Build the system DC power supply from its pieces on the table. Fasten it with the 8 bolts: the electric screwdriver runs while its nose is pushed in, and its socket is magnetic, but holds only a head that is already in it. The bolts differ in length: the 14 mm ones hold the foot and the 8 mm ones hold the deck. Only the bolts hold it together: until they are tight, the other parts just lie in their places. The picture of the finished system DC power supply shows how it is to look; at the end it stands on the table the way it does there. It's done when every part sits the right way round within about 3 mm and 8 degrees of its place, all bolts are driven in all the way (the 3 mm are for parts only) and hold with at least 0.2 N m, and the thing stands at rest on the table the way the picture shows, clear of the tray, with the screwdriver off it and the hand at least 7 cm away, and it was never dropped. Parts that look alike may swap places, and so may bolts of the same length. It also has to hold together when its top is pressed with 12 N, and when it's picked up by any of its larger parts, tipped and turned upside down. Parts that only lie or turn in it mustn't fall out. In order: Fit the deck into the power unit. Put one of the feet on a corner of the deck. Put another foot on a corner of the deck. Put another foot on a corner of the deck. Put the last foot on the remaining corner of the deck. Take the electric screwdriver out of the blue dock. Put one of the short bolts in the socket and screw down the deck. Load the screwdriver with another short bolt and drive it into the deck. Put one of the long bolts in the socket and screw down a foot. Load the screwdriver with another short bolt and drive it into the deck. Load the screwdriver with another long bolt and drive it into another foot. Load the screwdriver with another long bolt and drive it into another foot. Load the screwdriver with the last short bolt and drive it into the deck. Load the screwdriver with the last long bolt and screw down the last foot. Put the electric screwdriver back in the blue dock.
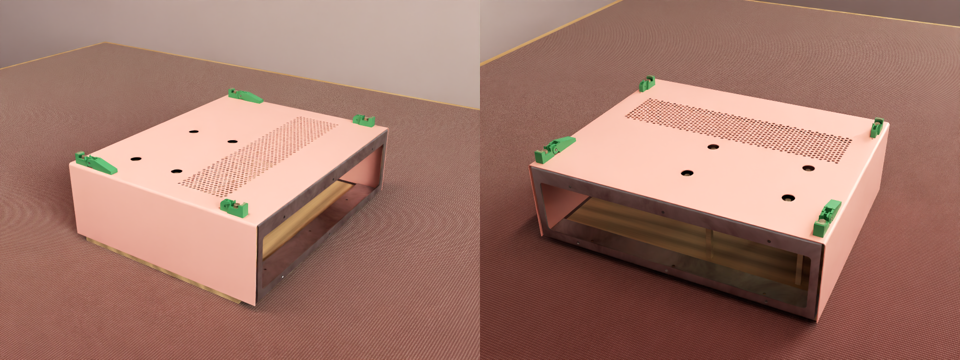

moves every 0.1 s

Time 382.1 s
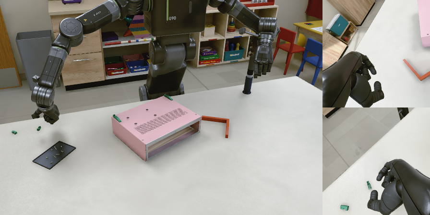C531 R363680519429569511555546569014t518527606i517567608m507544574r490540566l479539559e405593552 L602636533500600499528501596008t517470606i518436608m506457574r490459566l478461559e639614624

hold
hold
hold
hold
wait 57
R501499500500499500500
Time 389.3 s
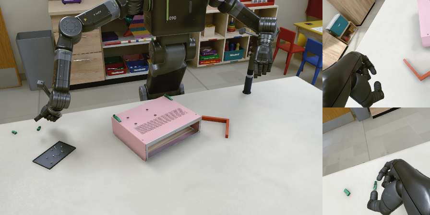C531 R362681519425564487508529595015t518526606i517568607m507544574r490540566l479539559e403591553 L602636533500600499528501596008t517470606i518436608m506457574r490459566l478461559e639614624

R499500503508482502500
R499500502508482502500
R499500503509481503500
R500500503509481503500t499499500
R500500503508482502500
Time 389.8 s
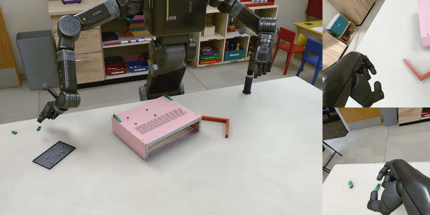C531 R362682519429564472475514596015t517525606i517568607m507544574r490540566l479539559e402590555 L602636533500600499528501596008t517470606i518436608m506457574r490459566l478461559e639614624

R499500502508482502500e496495502
R499500503508482502500
R499500502508482502500i499501500
R498499503508482502500
R498500503508482502500t500499500i500501500
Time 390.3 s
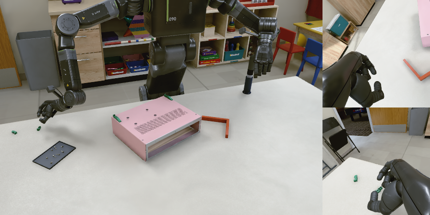C531 R362683520438567460445499584016t517525606i517569607m507544574r490540566l479539559e399588557 L602635533500600499528501596008t517470606i518436608m506457574r490459566l478461559e640615623

R498499503508482502500
R499499503508481502500
R498499503508481502500
R498500502508482503500i500501500
R499500502508482503500
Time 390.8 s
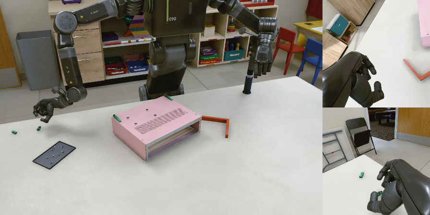C531 R361684521450572451421486560018t517524606i517570607m507544574r490540566l479539559e396586561 L602635534500600499528501596008t517470606i518436608m506457574r490459566l478461559e640615623

R499500502508482502500
R499500502508482502500
R498499502508482502500t500499500
R498499502508481502500
R498499501508481502500
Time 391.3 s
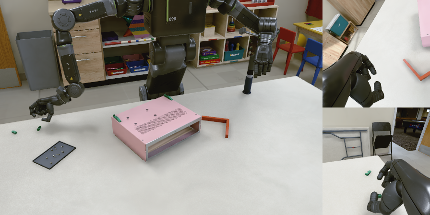C531 R361685522464577448407476529019t517523606i517570607m507544574r490540566l479539559e394584565 L602635534500600499528501596008t517470606i518436608m506457574r490459566l478461559e640615623

R499500501508482502500
R499500501508482502500i500501500
R498499501508482502500
R498499501508481502500
R498499501508481502500
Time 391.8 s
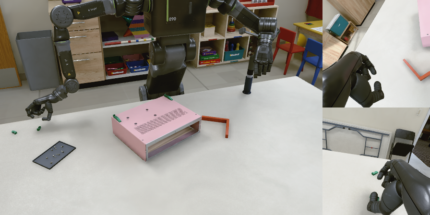C531 R360686523478584450405471494019t517523606i517571607m507544574r490540566l479539559e391581570 L602635534500600499528501596008t517470606i518436608m506457574r490459566l478461559e640615623

R498499501508482502500t500499500
R498499501508482502500
R499499501508482502500
R499499501508481502500
R499499500508482502500i500501500
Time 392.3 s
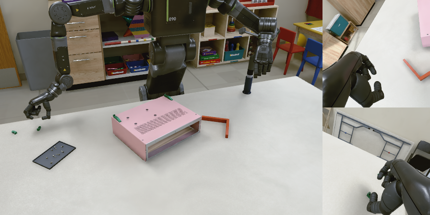C531 R359686524490590458414471459020t517522606i517571607m507544574r490540566l479539559e389578574 L602635534500600499528501596008t517470606i518436608m506457574r490459566l478461559e640615623

R499500500508482502500
R499500500508482502500t500499500
R498499500508481502500
R498499500508482502500
R499499500508482502500
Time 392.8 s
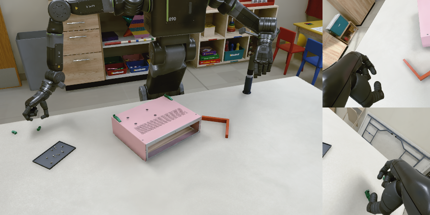C531 R358687525498595470433476430021t517521606i517572607m507544574r490540566l479539559e388575577 L602635534500600499528501596008t517470606i518436608m506457574r490459566l478461559e640615623

R500500499508482502500
R500499499508481502500
R500499499508481502500i499501500
R500499500508482502500
R500500499508482502500t500499500
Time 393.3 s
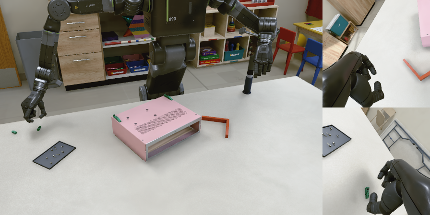C531 R357687526502599484460486409022t517521606i517573607m507544574r490540566l479539559e388574577 L602635534500600499528501596008t517470606i518436608m506457574r490459566l478461559e640615623

R500500499508481502500
R501500499509481502500
R501501500509482502500
R501503499508482502500
R501515500505487502500
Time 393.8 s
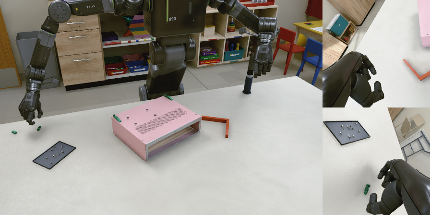C531 R356689526501600499491499400023t517520606i516573607m507544574r490540566l479539559e388576575 L602635534500600499528501596008t517470606i518436608m506457574r490459566l478461559e640615623

R502527500503492501500
R502528501
R501520500
R501510500
hold
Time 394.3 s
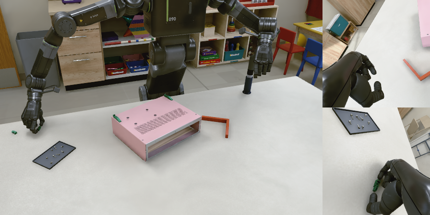C531 R357700526501600501495501400023t517520606i516573607m507544574r490540566l479539559e393588569 L602635533500600499528501596008t517470606i518436608m506457574r490459566l478461559e640615623

hold
R501499500
hold
hold
hold
Ri500501500
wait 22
Rt500504500i500496500
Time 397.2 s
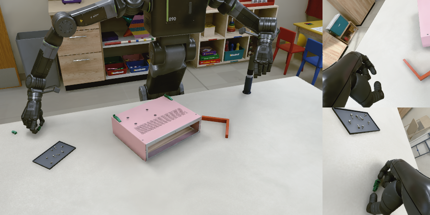C531 R357700526501600501495501400023t517520606i517574607m507544574r490540566l479539559e393588568 L602635534500600499528501596008t517470606i518436608m506457574r490459566l478461559e640615623

Rt500505500i500495500
hold
Rt500503500i500495500
Ri500495500
Rt500501500
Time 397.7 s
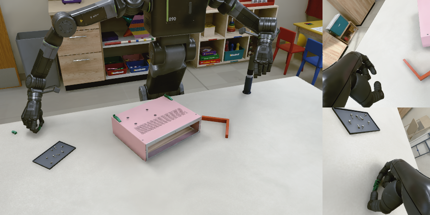C531 R357700526501600501495501400014t517526607i517567608m507544574r490540566l479539559e393588568 L602635534500600499528501596008t517470606i518436608m506457574r490459566l478461559e640615623

Rt500502500i500495500
Rt500500499i500499499
Rt500502499i500497499m500500497r500500498l500500498
Rr500500497
Rt501504499i501496499m500500497l500500497
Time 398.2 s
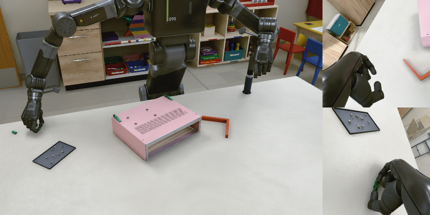C531 R357700526501600501495501400013t517527606i517565608m507544572r490540564l479539558e393588568 L602635534500600499528501596008t517470606i518436608m506457574r490459566l478461559e640615623

Ri501495499m500500497r500500497
Rm500500497r500500497l500500498
Rt500503499m500500497l500500498
Rm500500497r500500497l500501498
R501499500m500500497l500501498
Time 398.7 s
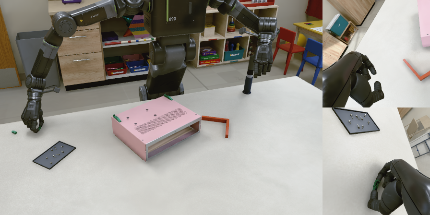C531 R357700526501600501495501400012t518527607i518565608m507544568r490540560l479540555e393588568 L602635534500600499528501596008t517470606i518436608m506457574r490459566l478461559e640615623

Rm500500497r500501498l500501498
Rm500501498
Ri501495498r500501499l500501499
Rr500501499
hold
Rr500501499
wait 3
